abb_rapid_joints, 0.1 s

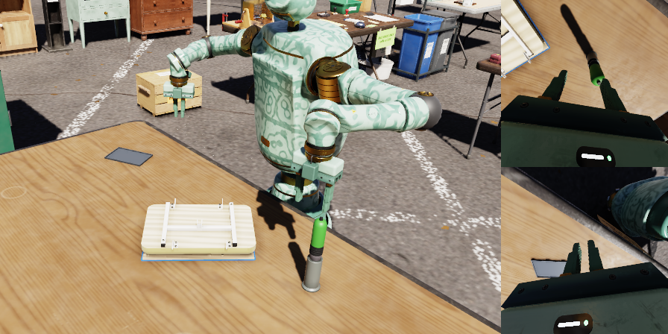R joints 35 73 -35 132 112 -116 29, 349 -332 131, -1 0 -100, -87 50 0, 14. L joints 80 102 -68 109 131 -112 72, 336 544 238, 0 0 -100, -46 89 0, 62. Torso joints 293. Base. Camera 963 1350 849, -43 -77 -47, -89 46 6
T_ROB_R: MoveAbsJ [34.7,72.9,-34.6,132.1,112.1,-116.2,28.8], vmax, fine, tool0;
T_ROB_R: g_MoveTo 14.0;
T_ROB_L: MoveAbsJ [80.4,101.7,-68.3,108.6,130.9,-111.9,72.0], vmax, fine, tool0;
T_ROB_L: g_MoveTo 62.3;
Set_torso [292.9];
Set_base [0.0,0.0,0.0];

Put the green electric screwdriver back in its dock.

T_ROB_L: MoveAbsJ [78.5,100.0,-65.3,115.8,132.1,-112.8,81.4], vmax, fine, tool0;
Set_base [-0.1,-0.2,0.0];
